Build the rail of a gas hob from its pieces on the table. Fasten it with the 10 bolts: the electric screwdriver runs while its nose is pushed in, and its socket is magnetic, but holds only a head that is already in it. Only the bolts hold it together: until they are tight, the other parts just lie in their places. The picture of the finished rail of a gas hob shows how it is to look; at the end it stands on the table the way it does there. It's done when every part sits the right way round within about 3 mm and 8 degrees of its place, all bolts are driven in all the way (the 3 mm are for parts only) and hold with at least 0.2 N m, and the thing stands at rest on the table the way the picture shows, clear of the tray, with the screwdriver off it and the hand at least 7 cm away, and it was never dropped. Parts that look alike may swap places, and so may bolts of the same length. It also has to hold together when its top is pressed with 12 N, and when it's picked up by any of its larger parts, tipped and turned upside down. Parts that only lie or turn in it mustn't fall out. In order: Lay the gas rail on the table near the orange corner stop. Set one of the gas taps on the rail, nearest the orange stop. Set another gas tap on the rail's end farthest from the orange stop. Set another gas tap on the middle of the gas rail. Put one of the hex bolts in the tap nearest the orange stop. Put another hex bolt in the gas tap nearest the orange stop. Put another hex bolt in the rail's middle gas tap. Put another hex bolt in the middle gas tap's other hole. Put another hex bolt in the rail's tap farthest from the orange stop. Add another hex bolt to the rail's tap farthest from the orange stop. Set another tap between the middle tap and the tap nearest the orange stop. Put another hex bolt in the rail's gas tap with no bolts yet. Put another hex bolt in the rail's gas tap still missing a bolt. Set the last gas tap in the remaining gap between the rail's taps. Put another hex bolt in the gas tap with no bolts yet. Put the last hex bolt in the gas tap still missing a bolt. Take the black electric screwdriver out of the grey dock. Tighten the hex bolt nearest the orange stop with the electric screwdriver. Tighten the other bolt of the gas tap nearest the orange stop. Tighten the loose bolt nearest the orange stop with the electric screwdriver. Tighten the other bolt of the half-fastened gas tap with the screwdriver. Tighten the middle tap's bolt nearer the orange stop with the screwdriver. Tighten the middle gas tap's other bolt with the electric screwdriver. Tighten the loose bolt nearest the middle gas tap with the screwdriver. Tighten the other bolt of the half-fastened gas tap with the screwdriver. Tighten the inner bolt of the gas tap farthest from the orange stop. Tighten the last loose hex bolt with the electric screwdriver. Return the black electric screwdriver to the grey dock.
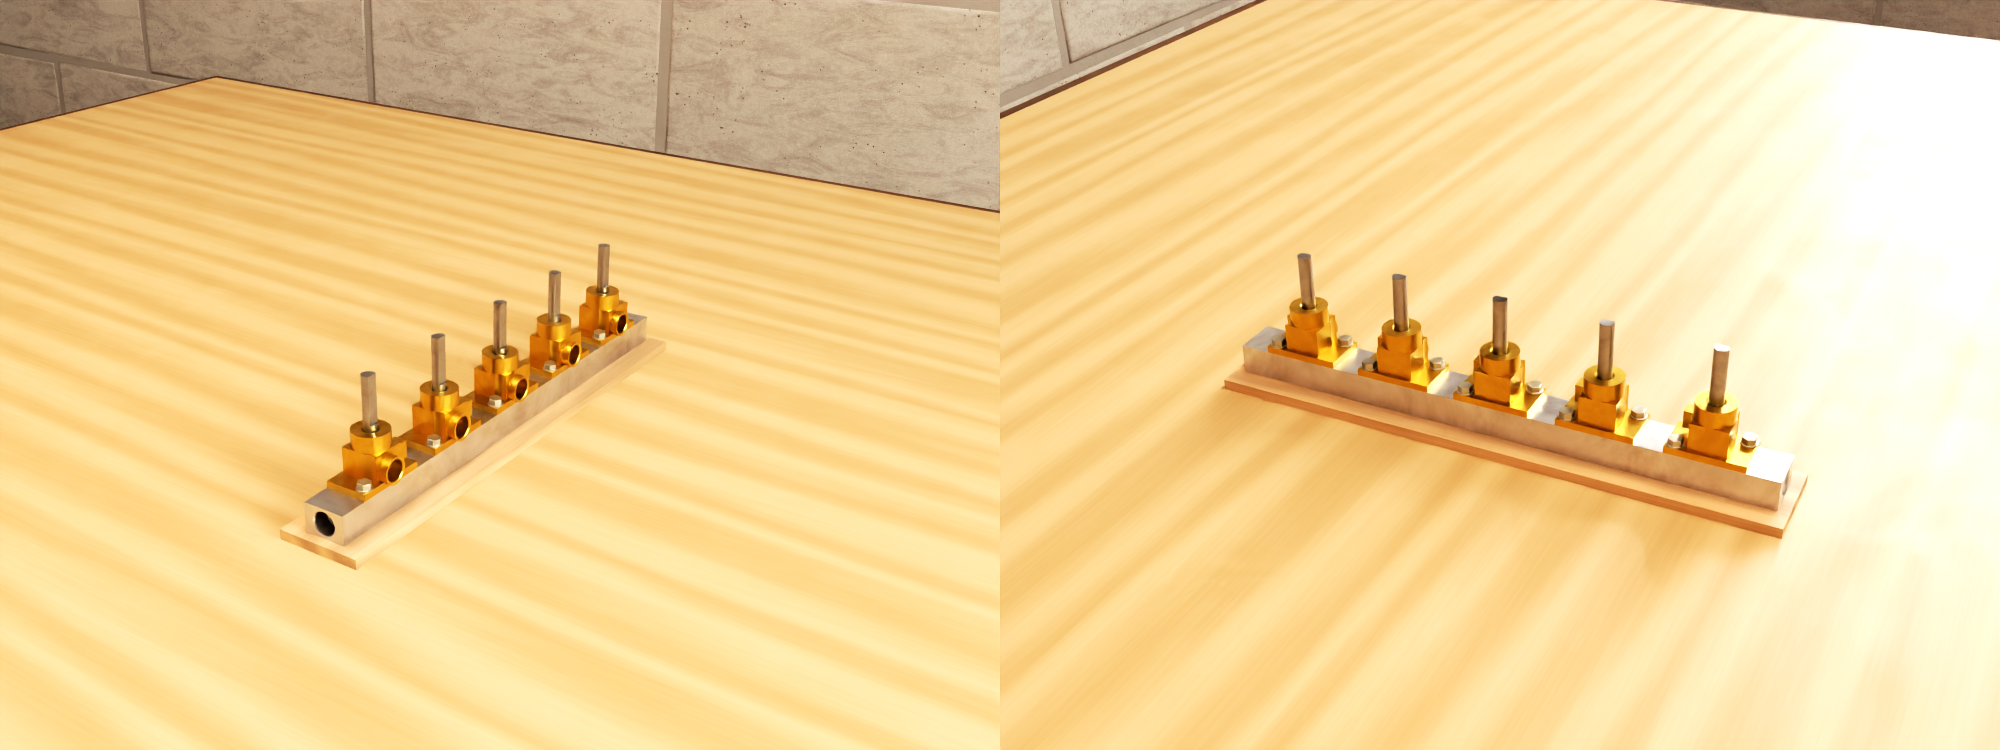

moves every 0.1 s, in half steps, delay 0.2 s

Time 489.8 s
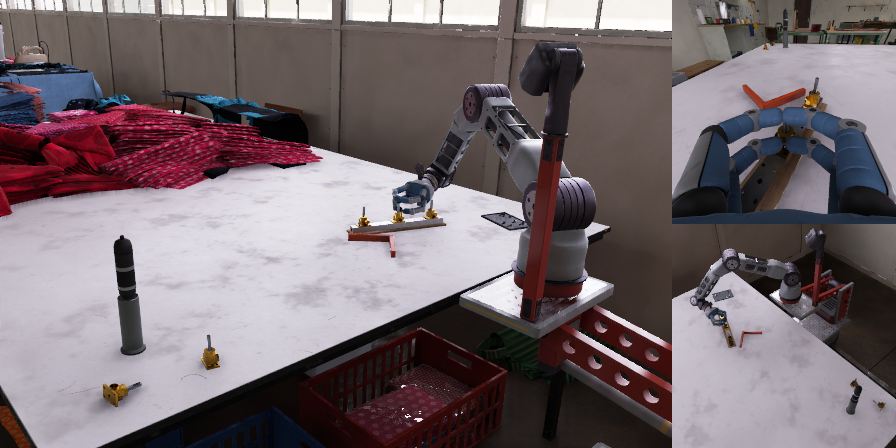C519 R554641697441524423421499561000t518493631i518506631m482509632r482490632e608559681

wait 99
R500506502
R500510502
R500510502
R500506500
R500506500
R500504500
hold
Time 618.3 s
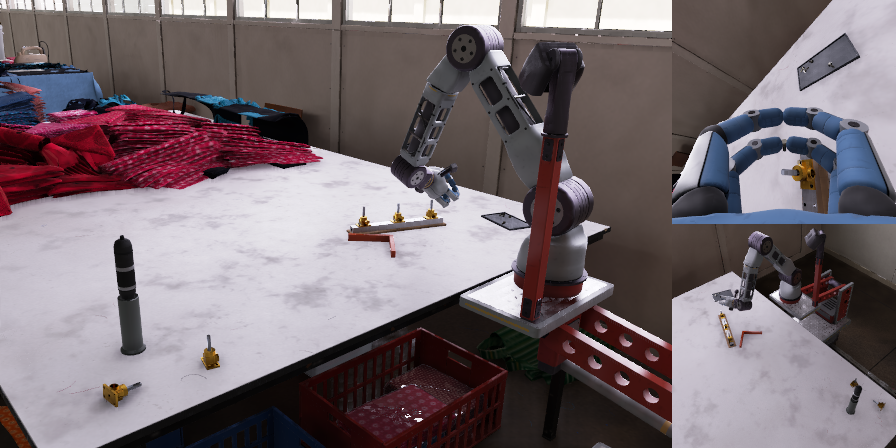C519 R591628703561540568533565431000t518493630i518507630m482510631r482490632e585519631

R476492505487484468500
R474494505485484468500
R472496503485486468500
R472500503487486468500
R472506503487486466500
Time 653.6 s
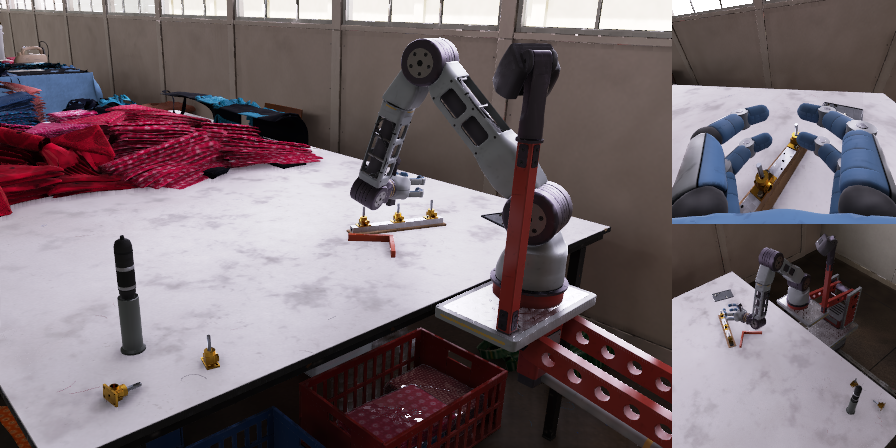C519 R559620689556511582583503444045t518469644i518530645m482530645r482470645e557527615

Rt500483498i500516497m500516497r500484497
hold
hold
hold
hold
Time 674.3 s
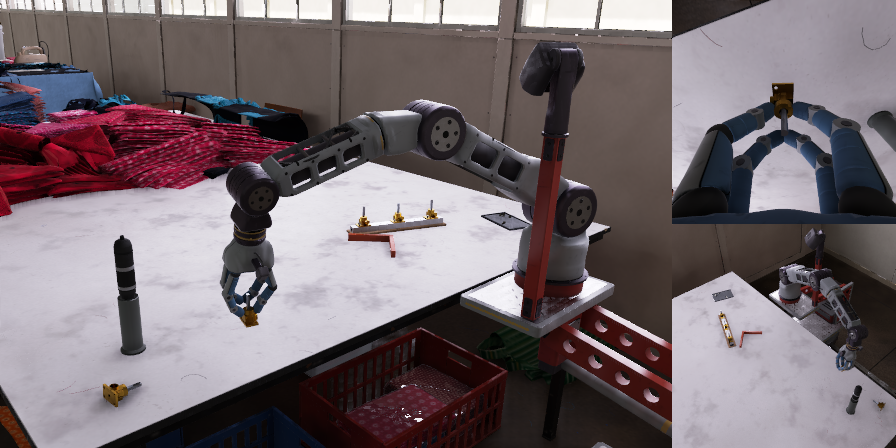C519 R460636518489598518411499454016t518484646i518516646m482505646r482494646e549554547

hold
hold
hold
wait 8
R504500512500502500500
R513498530500504498500
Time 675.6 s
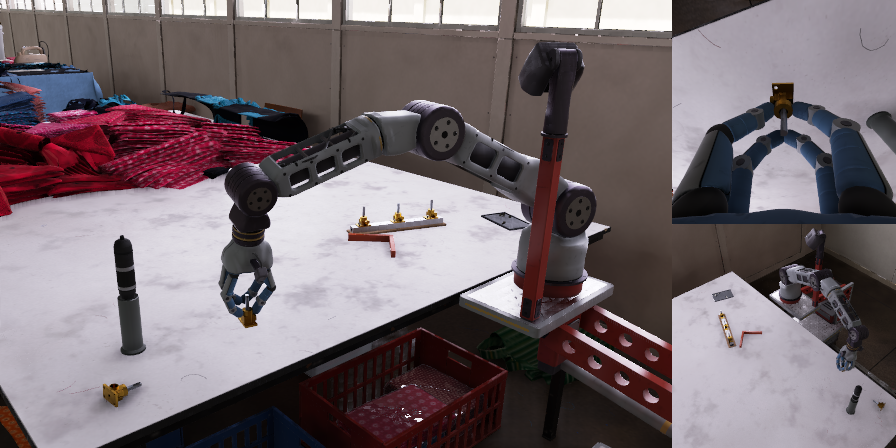C519 R459636517489598518411499454016t518484647i518516646m482505646r482494646e548554547

R519496550498508496500
R526494563496510494500
R532494579496514492500
R538494593498518492500
R542494599498522490500
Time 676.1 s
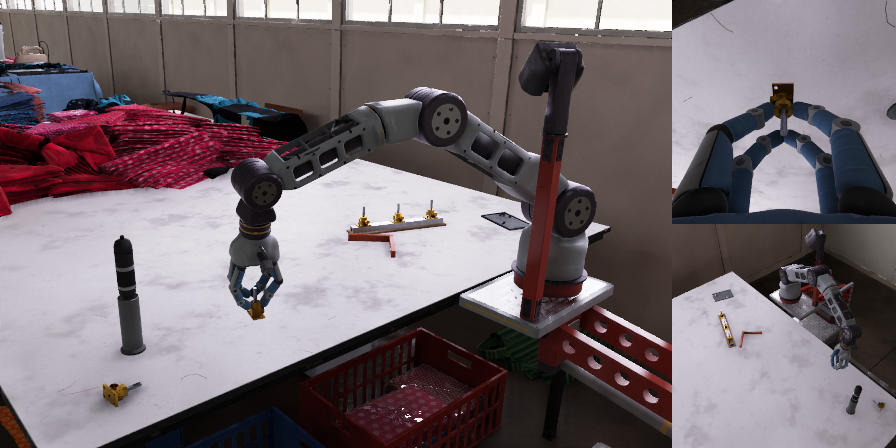C519 R463635527493598518409501459016t518484647i518516646m482505646r482494646e551547552

R544494601498524488500
R542494601498526488500
R542494601500526488500
R540494601500526486500
R540494599500528486500
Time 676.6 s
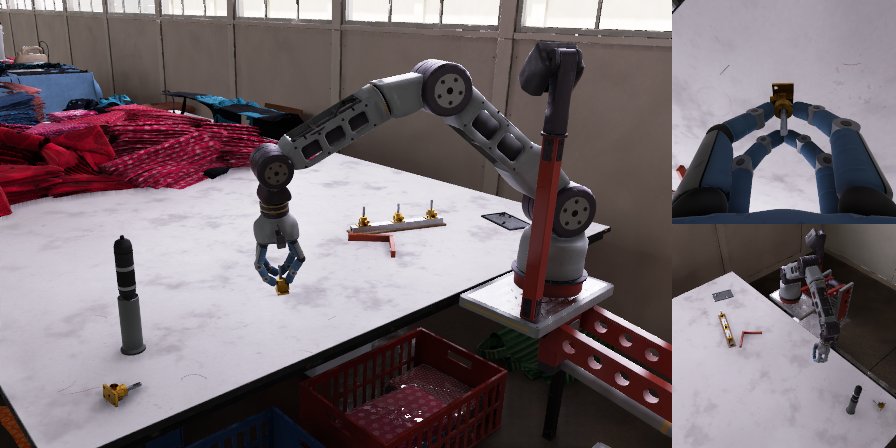C519 R474634553505599515403508478016t518484647i518516646m482505646r482494646e555535567

R542494599502530488500
R544494599504532488500
R544496601504532488500
R544494601506532490500
R546492601506532492500
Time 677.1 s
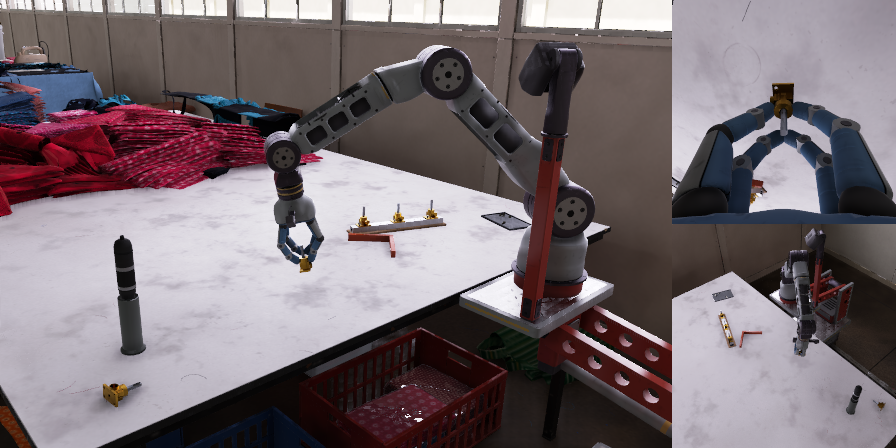C519 R486633580519597512402519505016t518484647i518516646m482505646r482494646e558529580

R546492601506532492500
R546492601508532494500
R546494599510532496500
R546490599510532498500
R548490599510532500500
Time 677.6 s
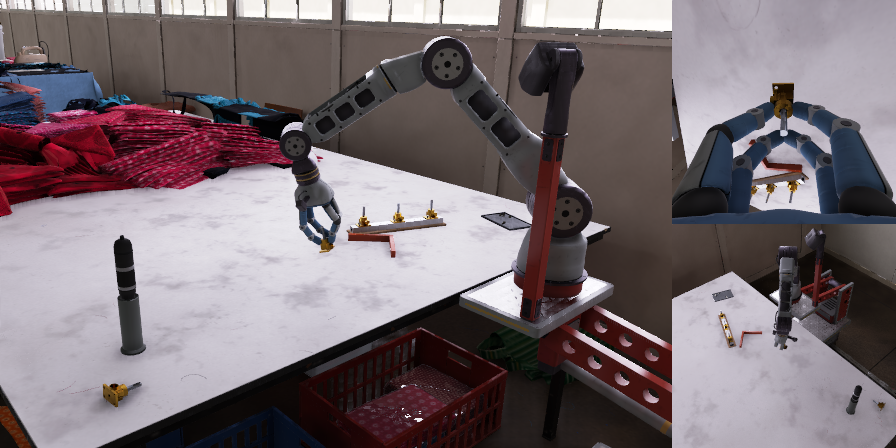C519 R499631607530595509410525535016t518484647i518516646m482505646r482494646e562525594

R548490599510532502500
R548490597510530502500
R550492597510530504500
R550494597510530506500
R550492597510528506500
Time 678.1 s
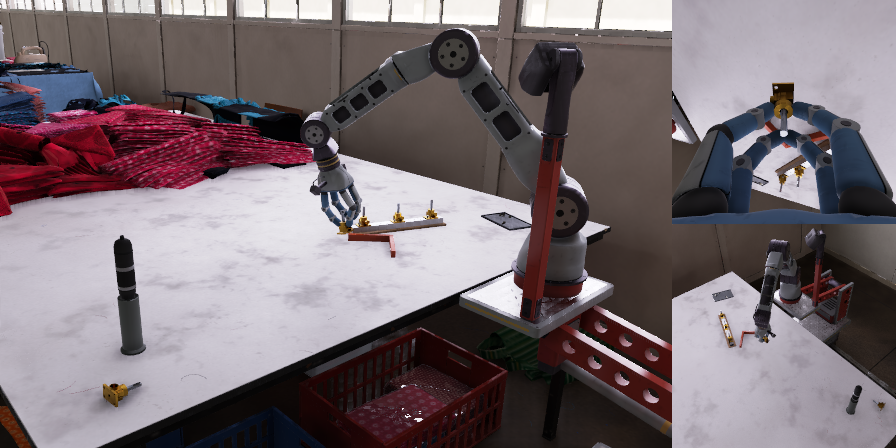C519 R512629633532594508424521562016t518484647i518516646m482505646r482494646e570520606

R548492597510528508500
R548492599510526508500
R550494599508524508500
R550496597506524508500
R550494599506522508500
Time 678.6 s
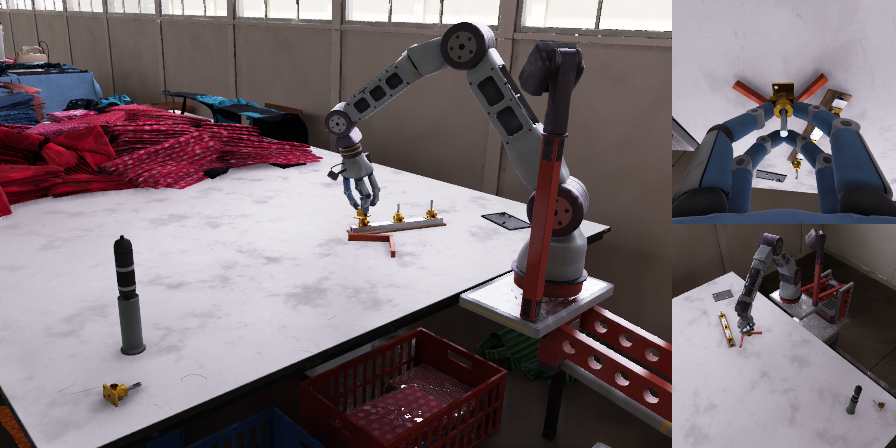C519 R526627660528596508442510581016t518484647i518516646m482505646r482494646e579517617

R546498599506520508500
R546506595506518508500
R538528575506514506500
R523552545504510504500
R508556520502506502500
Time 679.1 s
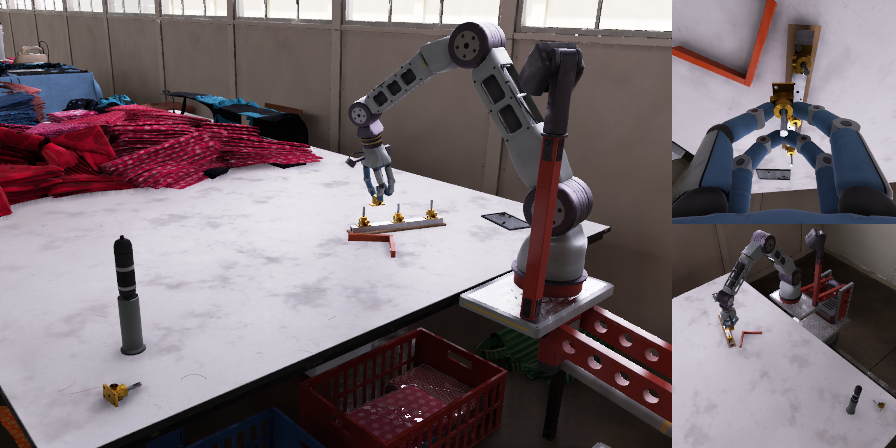C519 R539627686522597508459502591016t518484647i518516646m482505646r482494646e586517628

R502546504
R500530500
R500520498
R500510500
R500506500
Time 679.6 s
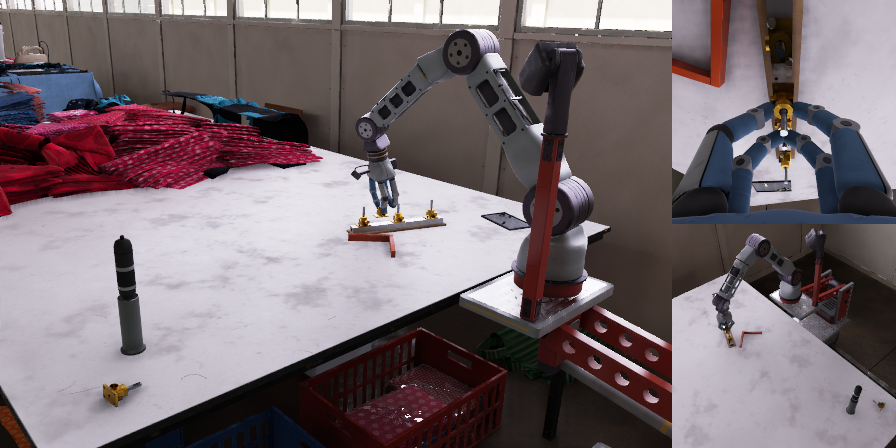C519 R542639692521597508464500593016t518484647i518516646m482505646r482494646e584522635

R500504500
hold
hold
hold
hold
